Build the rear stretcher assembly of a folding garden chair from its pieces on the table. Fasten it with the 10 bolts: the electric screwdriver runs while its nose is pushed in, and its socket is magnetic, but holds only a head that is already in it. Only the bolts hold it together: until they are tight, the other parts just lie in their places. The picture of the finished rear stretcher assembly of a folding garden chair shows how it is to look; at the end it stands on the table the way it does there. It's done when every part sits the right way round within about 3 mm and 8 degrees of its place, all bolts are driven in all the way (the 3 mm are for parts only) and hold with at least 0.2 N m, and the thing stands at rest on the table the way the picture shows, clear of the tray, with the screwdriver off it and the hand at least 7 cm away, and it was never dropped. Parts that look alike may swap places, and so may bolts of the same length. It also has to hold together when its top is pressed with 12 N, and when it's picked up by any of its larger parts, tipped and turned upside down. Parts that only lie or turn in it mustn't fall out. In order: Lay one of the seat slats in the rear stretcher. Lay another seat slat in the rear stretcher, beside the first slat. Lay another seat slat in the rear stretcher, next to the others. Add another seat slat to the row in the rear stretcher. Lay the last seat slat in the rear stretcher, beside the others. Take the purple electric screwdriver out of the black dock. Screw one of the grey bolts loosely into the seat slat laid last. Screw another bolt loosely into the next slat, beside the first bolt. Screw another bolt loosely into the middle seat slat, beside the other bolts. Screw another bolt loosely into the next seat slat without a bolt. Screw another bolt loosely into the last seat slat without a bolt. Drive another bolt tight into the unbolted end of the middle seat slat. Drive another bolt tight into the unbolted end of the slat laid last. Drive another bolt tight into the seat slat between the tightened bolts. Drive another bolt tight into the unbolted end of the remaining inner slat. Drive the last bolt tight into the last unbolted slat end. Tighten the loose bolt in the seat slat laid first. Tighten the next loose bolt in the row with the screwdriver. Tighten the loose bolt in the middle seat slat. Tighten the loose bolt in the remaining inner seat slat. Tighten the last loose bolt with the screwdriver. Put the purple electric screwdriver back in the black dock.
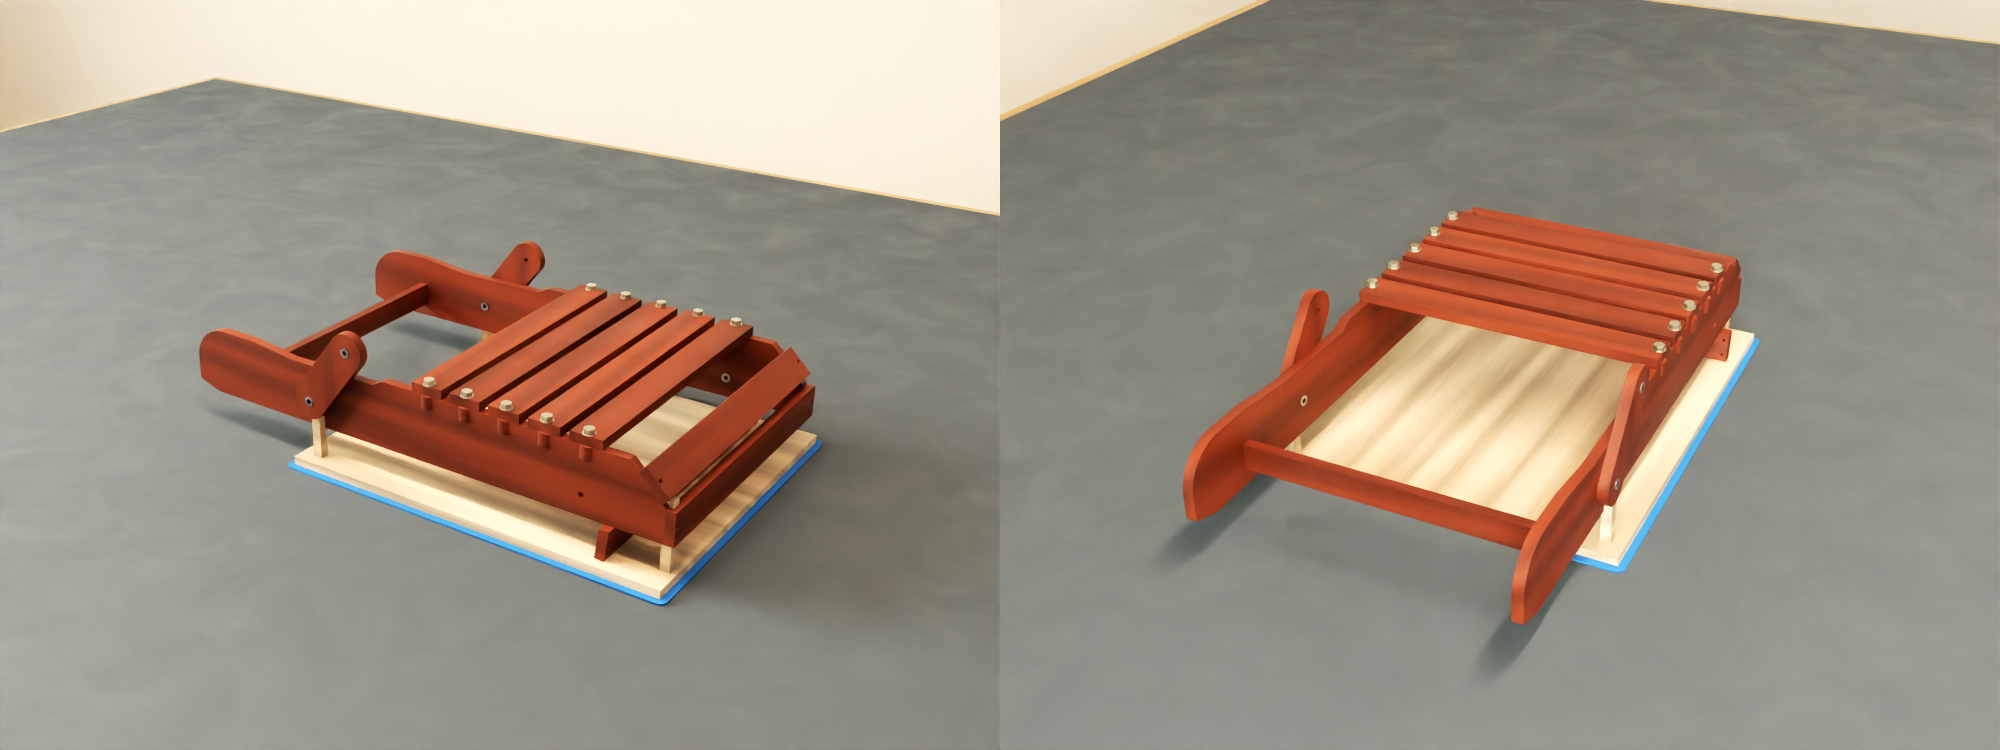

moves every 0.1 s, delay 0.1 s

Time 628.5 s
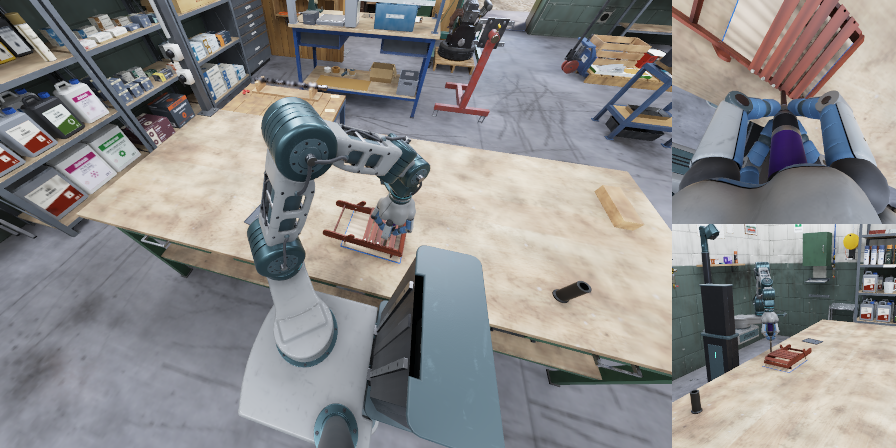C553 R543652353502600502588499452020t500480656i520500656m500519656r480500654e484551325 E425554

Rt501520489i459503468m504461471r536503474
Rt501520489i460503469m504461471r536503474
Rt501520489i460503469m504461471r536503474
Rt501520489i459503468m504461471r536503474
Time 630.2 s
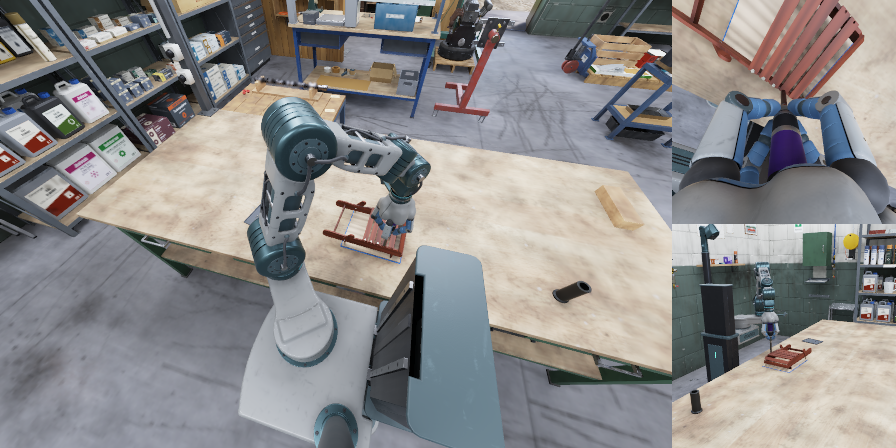C553 R543652353502600502588499452020t500480656i520500656m500519656r480500655e484551325 E425554

Rt501520489i459503468m504461471r536503474
Rt501520489i459503468m504461471r536503474
Rt501520489i459503468m504461471r536503474
Rt501520489i459503468m504461471r536503474
Rt501520489i459503468m504461471r536503474
Rt501520489i459503468m504461471r536503474
Rt501520489i459503468m504461471r536503474
Rt501520489i459503468m504461470r536503474
Rt501520489i459503468m504461470r536503474
Rt501520489i459503468m504461470r536503474
Rt501520489i459503468m504461471r536503474
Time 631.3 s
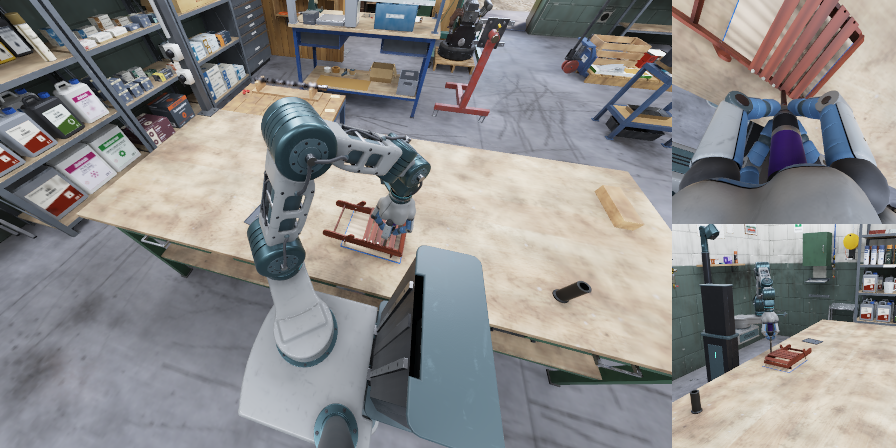C553 R543652353502600502588499452020t500480656i520500656m500519656r480500655e484551325 E425554

Rt501520489i459503468m504461471r536503474
Rt501520489i459503468m504461470r536503474
Rt501520489i459503468m504461470r536503474
Rt501520489i459503468m504461470r536503474
Rt501520489i459503468m504461470r536503474
Rt501520489i459503468m504461470r536503474
Rt501520489i459503468m504461470r536503474
Rt501520489i459503468m504461470r536503474
Rt501520489i459503468m504461470r536503474
Rt501520489i459503468m504461470r536503474
Rt501520489i459503468m504461470r536503474
Rt501520489i459503468m504461470r536503474
Rt501520489i459503468m504461470r536503474
Rt501520489i459503468m504461470r536503474
Rt501520489i459503468m504461470r536503474
Rt501520489i459503468m504461470r536503474
